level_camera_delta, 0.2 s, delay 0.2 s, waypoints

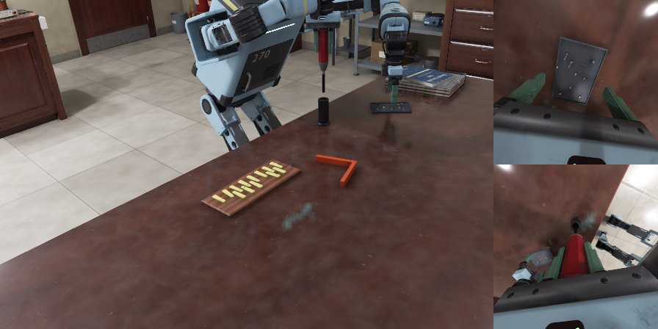R 231 445 1606, 0 100 0, -97 0 24, 34. L 509 672 1701, 0 100 0, -15 0 -99, 110. Base. Camera 731, -4 48 88, 100 8 0

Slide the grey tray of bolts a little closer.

R500500500500500500467 L500504500500500500500 B500500500
